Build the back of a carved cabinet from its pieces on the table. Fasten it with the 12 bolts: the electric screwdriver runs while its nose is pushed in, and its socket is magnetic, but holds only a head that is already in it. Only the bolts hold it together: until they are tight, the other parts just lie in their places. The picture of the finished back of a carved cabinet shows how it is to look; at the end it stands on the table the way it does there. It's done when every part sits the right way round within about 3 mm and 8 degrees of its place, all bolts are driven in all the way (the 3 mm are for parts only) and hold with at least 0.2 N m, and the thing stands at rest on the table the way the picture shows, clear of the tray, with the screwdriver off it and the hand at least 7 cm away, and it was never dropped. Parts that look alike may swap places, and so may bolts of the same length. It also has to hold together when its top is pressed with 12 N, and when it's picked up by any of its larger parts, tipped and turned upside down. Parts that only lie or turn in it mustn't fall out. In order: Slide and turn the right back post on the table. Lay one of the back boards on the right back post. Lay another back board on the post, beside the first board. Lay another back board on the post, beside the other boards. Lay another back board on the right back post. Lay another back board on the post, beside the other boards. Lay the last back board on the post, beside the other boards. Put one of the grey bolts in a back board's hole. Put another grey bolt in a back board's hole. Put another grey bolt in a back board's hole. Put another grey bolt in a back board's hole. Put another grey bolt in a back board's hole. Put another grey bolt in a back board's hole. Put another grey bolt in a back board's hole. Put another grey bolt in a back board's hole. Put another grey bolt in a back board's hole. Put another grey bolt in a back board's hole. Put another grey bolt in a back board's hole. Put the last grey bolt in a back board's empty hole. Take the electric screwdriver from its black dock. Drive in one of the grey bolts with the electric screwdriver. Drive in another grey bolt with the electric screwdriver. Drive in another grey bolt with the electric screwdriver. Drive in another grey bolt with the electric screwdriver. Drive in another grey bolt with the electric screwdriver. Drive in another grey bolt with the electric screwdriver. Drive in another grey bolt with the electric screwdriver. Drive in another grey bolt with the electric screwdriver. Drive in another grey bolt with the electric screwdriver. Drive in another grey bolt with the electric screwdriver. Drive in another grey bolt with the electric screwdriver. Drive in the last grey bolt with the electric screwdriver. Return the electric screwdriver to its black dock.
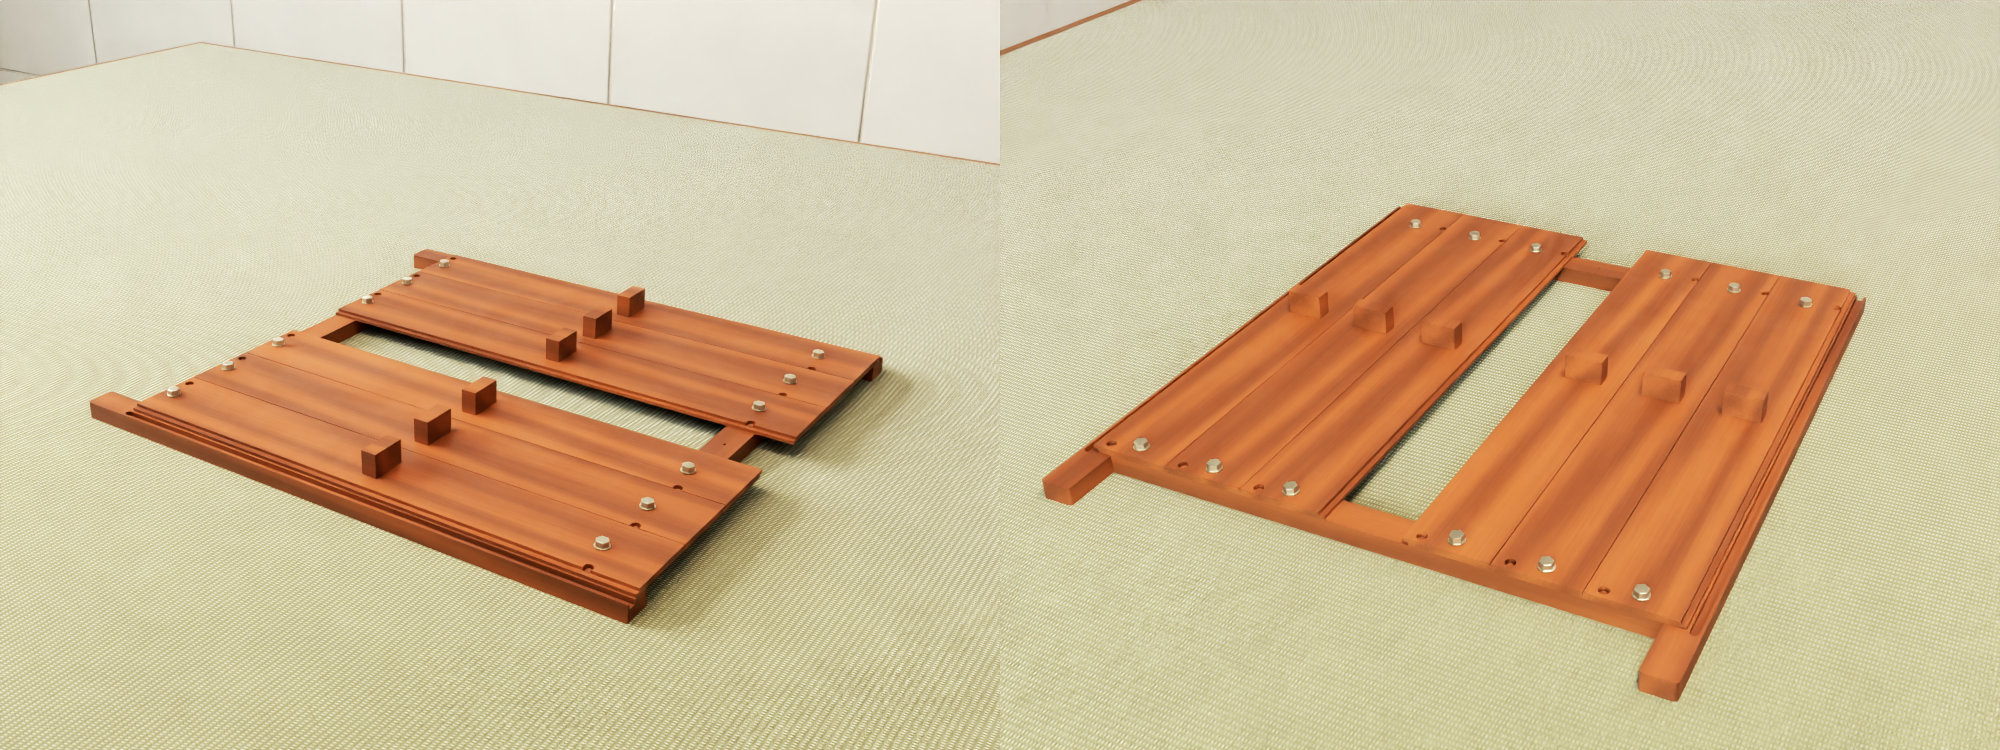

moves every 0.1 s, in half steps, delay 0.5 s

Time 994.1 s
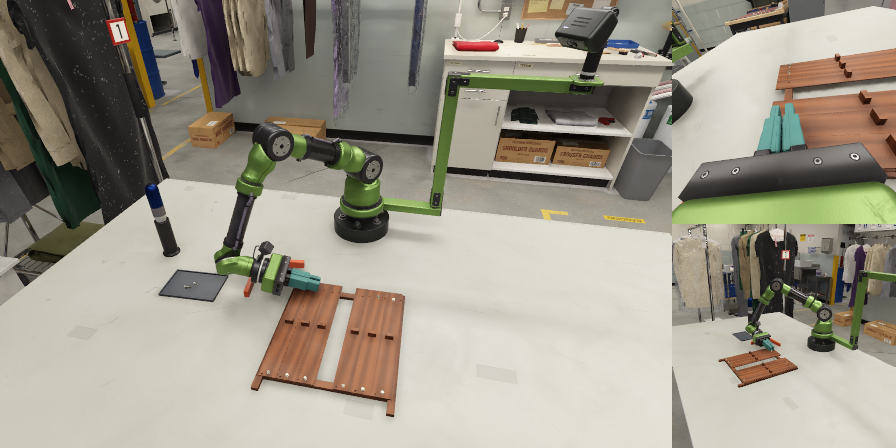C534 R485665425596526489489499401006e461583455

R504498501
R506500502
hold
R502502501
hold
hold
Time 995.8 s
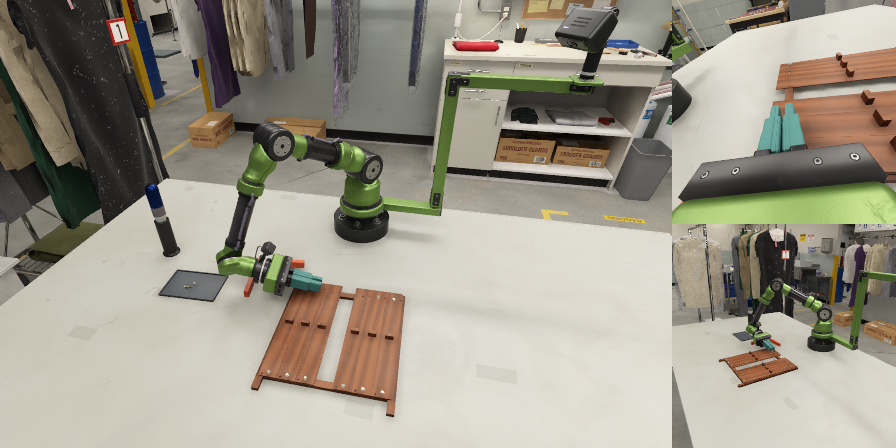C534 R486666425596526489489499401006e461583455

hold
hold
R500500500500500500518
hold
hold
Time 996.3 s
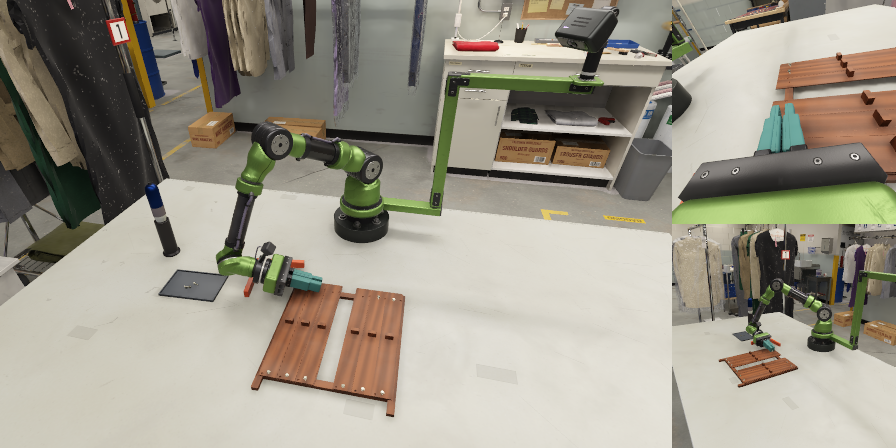C534 R486666425596526489489499401006e460583456

hold
hold
hold
hold
hold
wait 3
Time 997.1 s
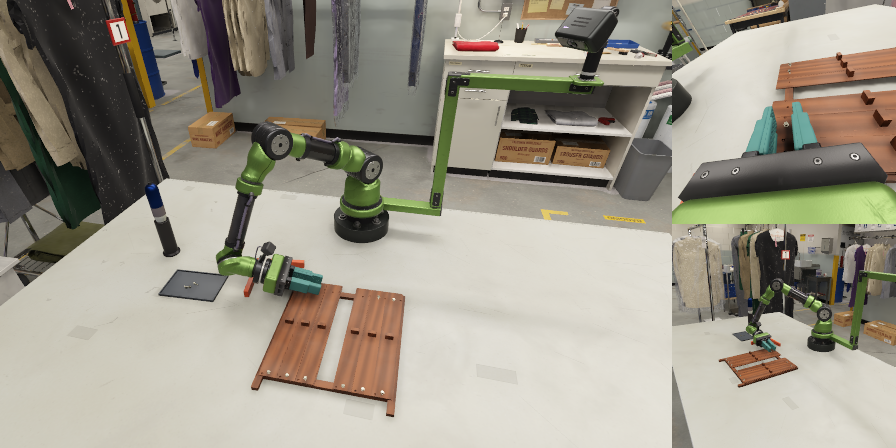C534 R486666425596526489489499401024e460583456

hold
hold
hold
hold
hold
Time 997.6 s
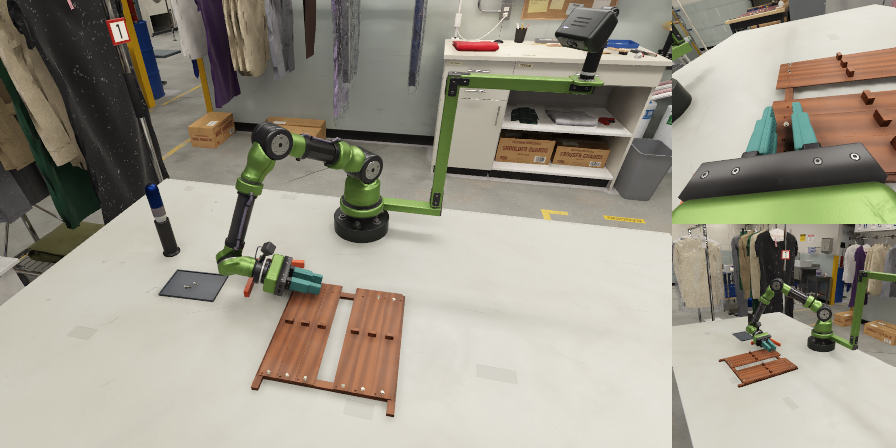C534 R486666425596526489489499401024e460583456

hold
hold
hold
hold
hold
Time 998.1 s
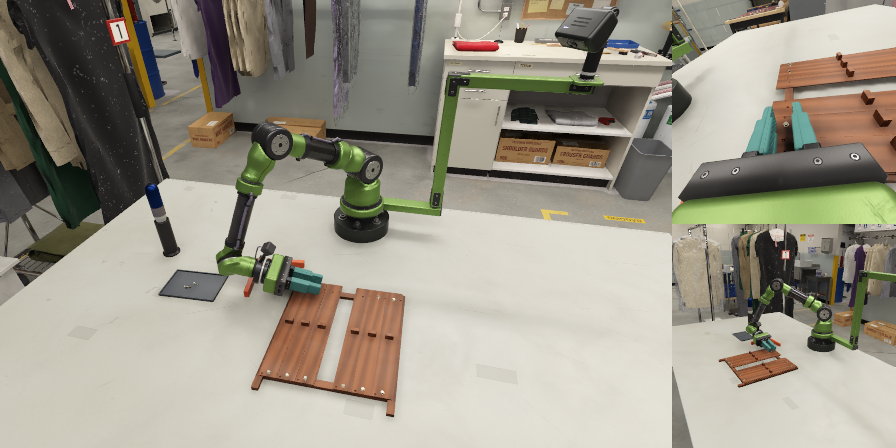C534 R486666425596526489489499401024e460583456

hold
hold
hold
hold
hold
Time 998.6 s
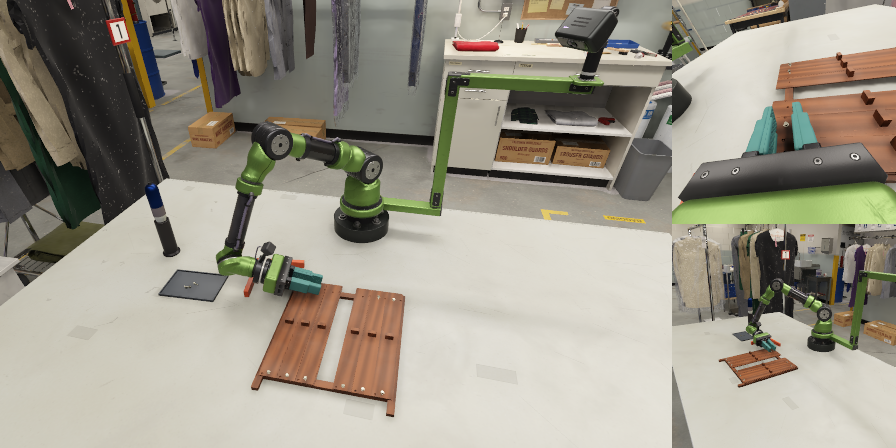C534 R486666425596526489489499401024e460583456

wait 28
R500488500499500502500
R497472501500498506500
R492464497502488524500
R485468495503476546500
R479482493498466561500
R475494493494462566500
R470502494492460565500
R463504496487456563500
R456506498482452559500
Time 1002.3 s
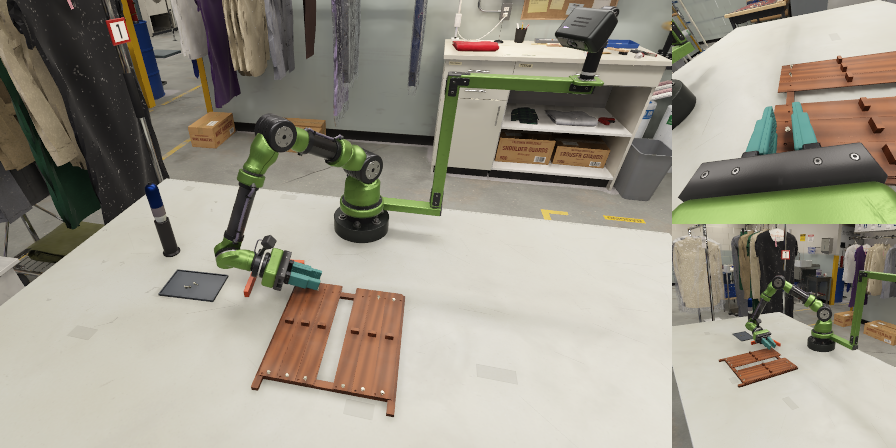C534 R485661425594534493493499400024e464577457

R453506496477448554500
R446506498476444547500
R439506500474438540500
R429504503473432531500
R421504502476428521500
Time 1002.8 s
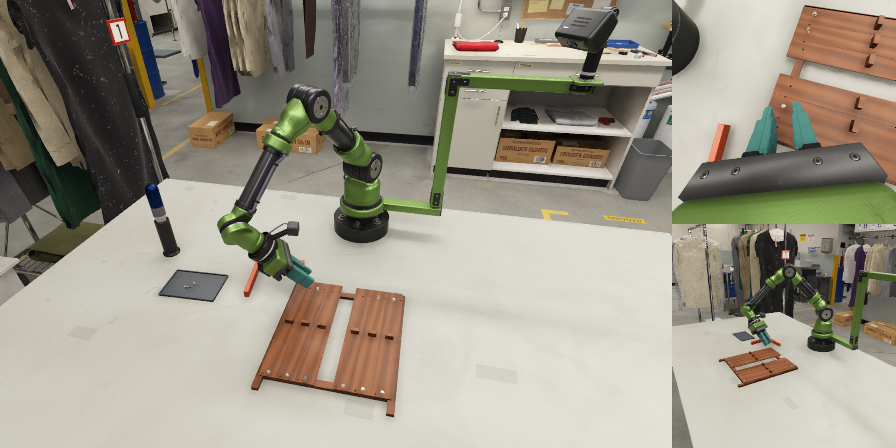C534 R478659424558580516528499404024e484561456

R415502507483426513500
R414502511489424507500
R411500514495422502500
R408500515500422500500
R407500517504422501500
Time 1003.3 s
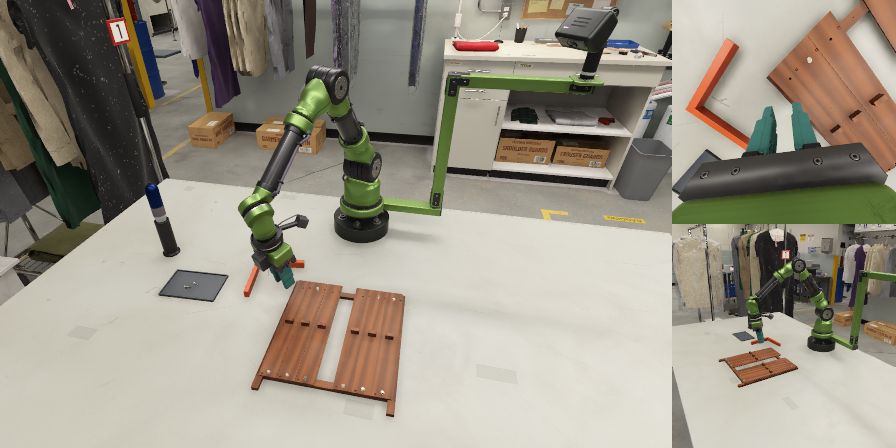C534 R462661423513598513574499433024e492554462

R409500519506422502500
R412500523506420502500
R411500524504420501500
R413500525500422500500
R417500526497426497500
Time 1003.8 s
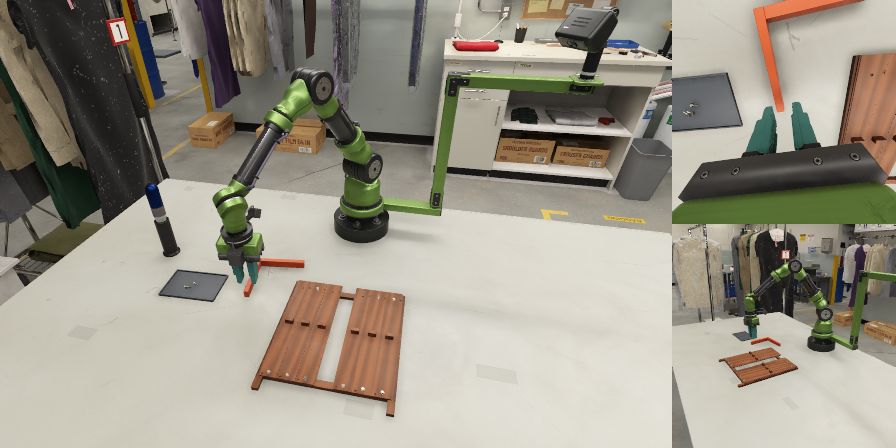C534 R439661426500600507600500497024e483556465

R428508526494434494500
R439520523492446491500
R461530516492466493500
R481532506495484496500
R494522500498494499500
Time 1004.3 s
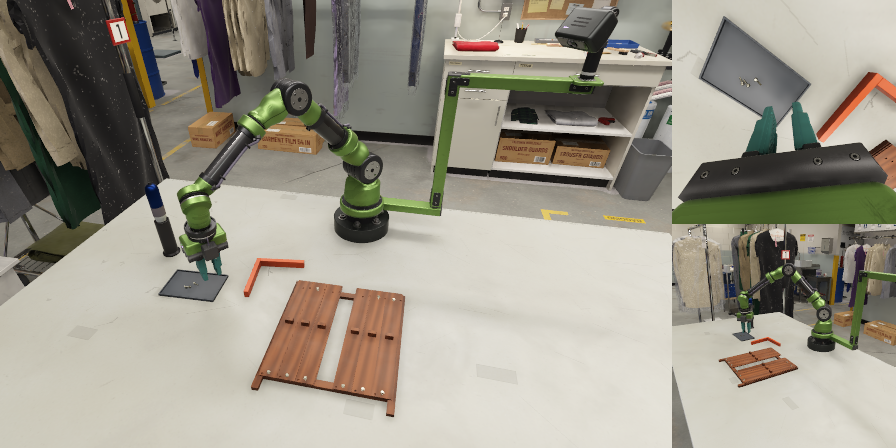C534 R415661432493599509577500564024e470563468

hold
hold
hold
hold
hold
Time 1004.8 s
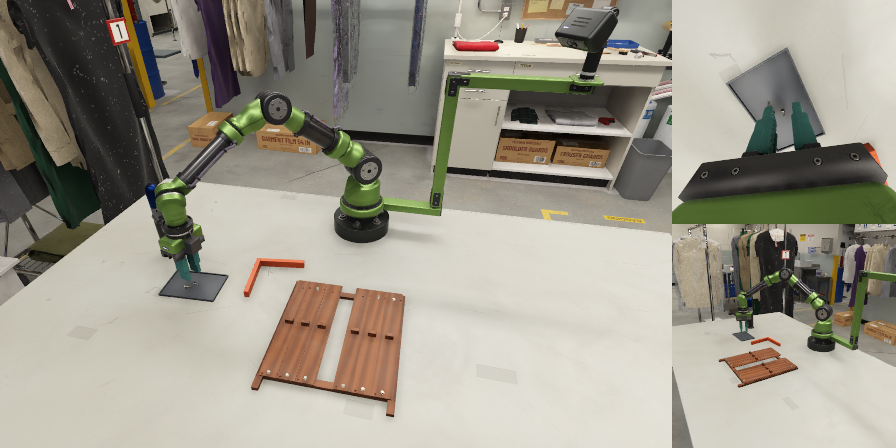C534 R401666437497600501545500589024e459571474

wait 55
R500500500500500500487
R490504503
R481508506500502500500
R480510510
R485512507500502500500
R490512503500502500500
R497512501
R500510500
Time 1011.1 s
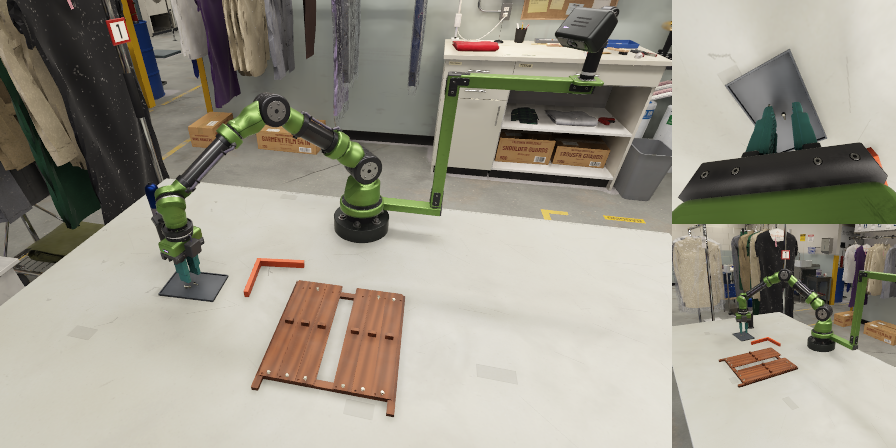C534 R401667437497600501545500589024e458572474

R500510500
R503508499
R506504496
R508500494
R510500495
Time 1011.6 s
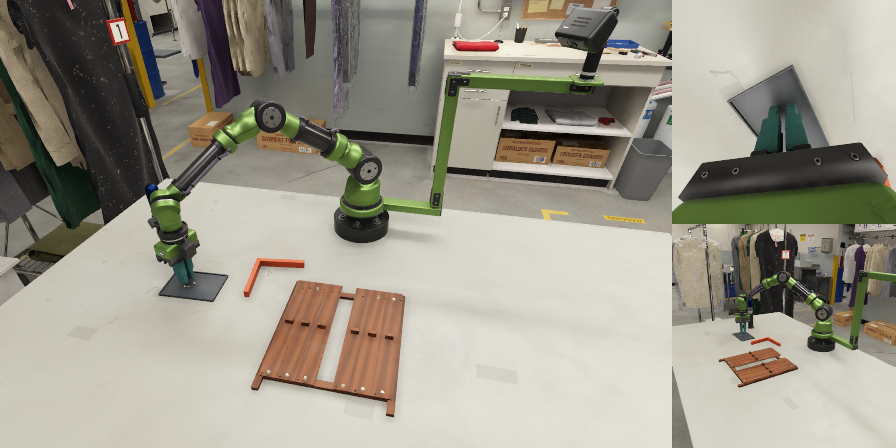C534 R397670438497600501546500589011e456575474

R510500495
R511498493
R508498494
R508500496
R505504498
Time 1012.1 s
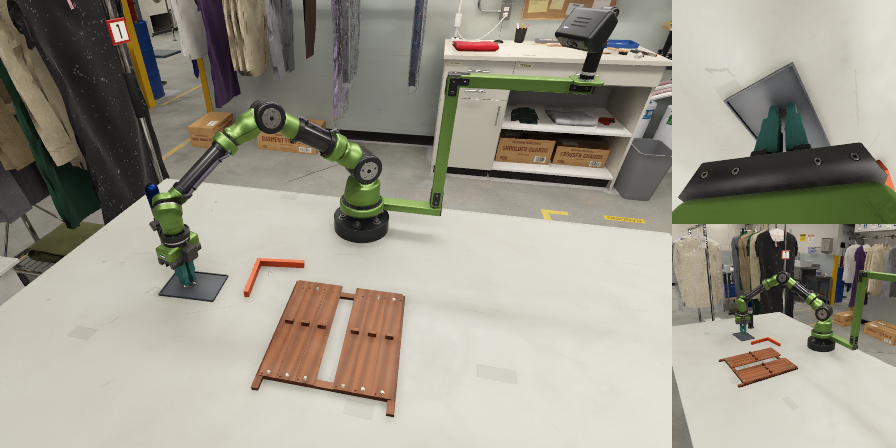C534 R398672438497600501546500589011e456575474

R503506499500500500489
hold
hold
hold
hold
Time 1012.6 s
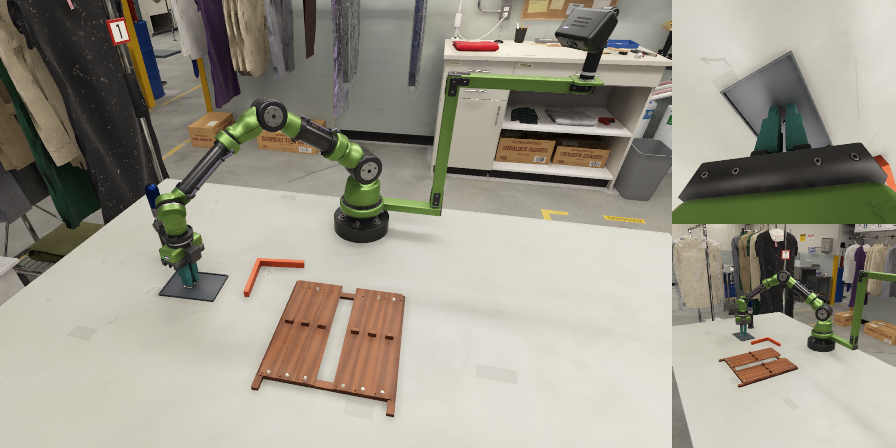C534 R400672437497600501546500589011e457574473

hold
hold
hold
hold
hold
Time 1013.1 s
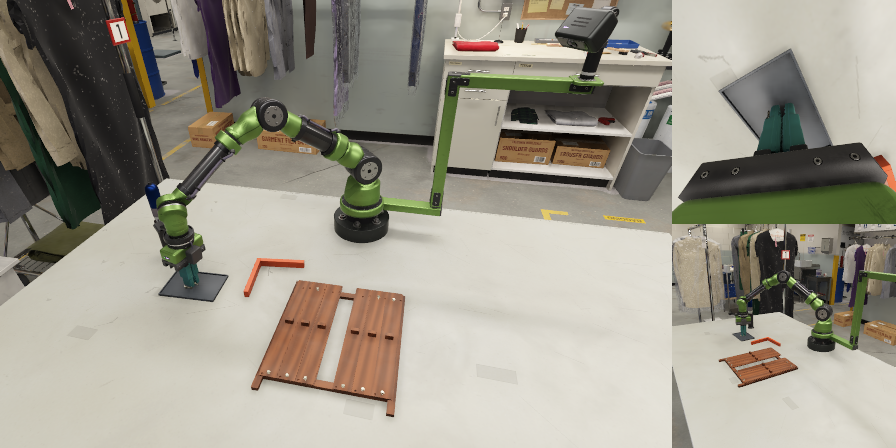C534 R401672436497600501546501589006e457574473

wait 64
R501494498
R503476497
R517458489502498505500
R538450477505496510500
R561460464510496514500
R578478453511494518500
R587490450511492523500
R591492451511492523500
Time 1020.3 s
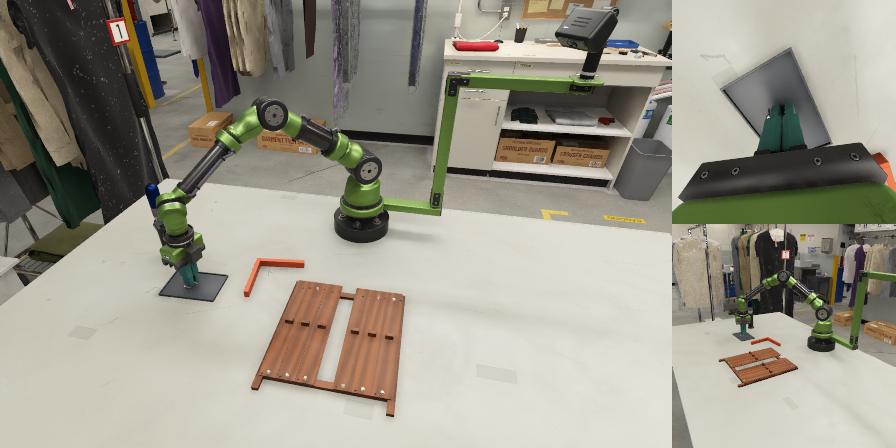C534 R401670436497600501546500589006e458573473

R594494454511492523500
R597494457511492523500
R598496462511492525500
R596496467511492525500
R595496471510492527500
